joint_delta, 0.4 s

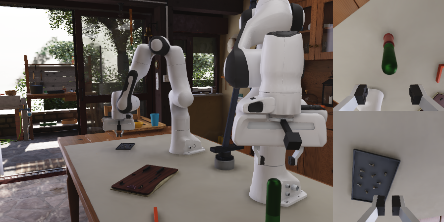R joints -12 7 -23 157 10 17 61, 376 -601 89, 1 -1 -100, 96 -27 1, 9. L joints -56 -15 10 142 4 53 11, 367 681 285, 1 0 -100, 87 -50 1, 58. Camera 863 1145 487, -42 -90 -14, -90 43 -1

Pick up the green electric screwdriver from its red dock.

R489473453543486483583501 L500500500500499500501500
